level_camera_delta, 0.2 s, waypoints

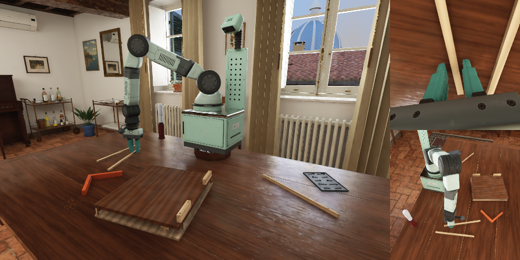R -339 392 1106, 0 100 0, -98 0 22, 28. Camera 406, 0 24 97, 100 1 0

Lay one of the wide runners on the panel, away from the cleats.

R500500500500500500472
